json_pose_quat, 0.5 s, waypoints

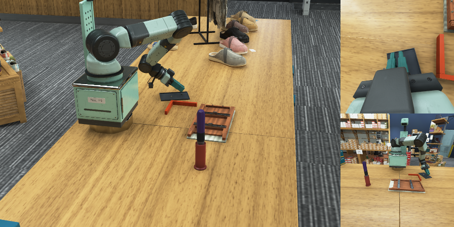R 242 390 43, 74 24 -63, 31 -95 0, 10. Camera 688 -1697 901, -21 88 -43, 97 23 -1
{"arm": {"position": [0.242, 0.390, 0.043], "rotation": [0.069, -0.891, -0.139, -0.427], "gripper": 0.010}}

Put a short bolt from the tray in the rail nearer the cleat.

{"arm": {"position": [0.246, 0.390, 0.022], "rotation": [0.066, -0.891, -0.135, -0.427]}}
